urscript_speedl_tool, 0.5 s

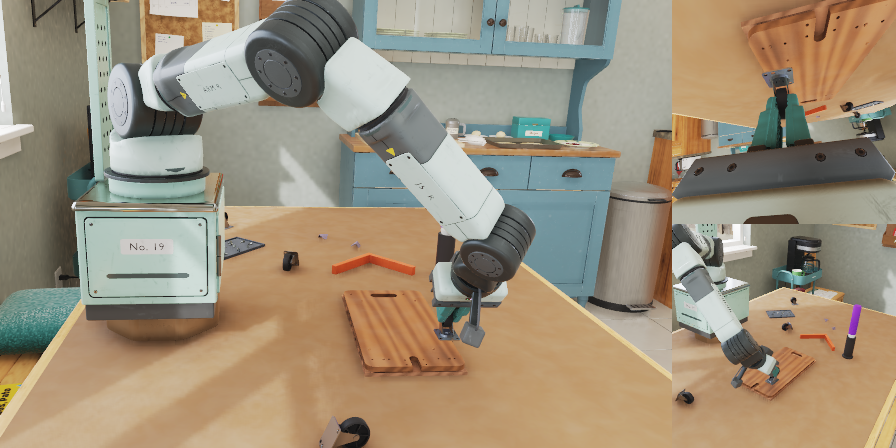R 189 364 865, -8 71 70, -100 -1 -9, 11. Camera 453, 1 26 97, 100 -4 0

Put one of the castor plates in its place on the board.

speedl(in_tool([0.004, 0.000, 0.008, 0.00, -0.01, -0.02]), a=5)
rq_move(255)
